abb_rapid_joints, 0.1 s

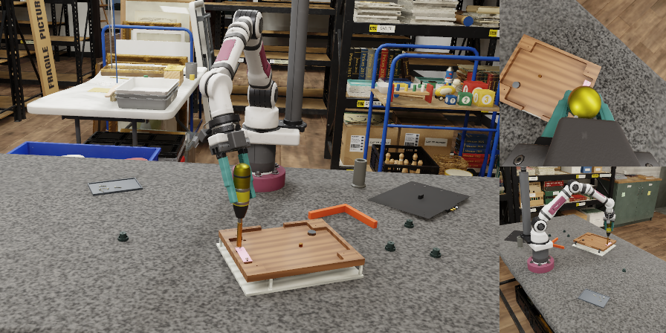R joints 12 38 82 15 54 -84, 540 -25 175, 35 28 -89, 64 -77 1, 37. Camera 1596 27 608, -94 -3 -33, -5 100 4
MoveAbsJ [11.7,38.3,81.9,15.1,54.1,-83.5], vmax, fine, tool0;
g_MoveTo 36.8;

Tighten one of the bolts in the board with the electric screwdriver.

MoveAbsJ [10.2,36.2,85.6,14.1,47.7,-70.7], vmax, fine, tool0;
g_MoveTo 0.5;
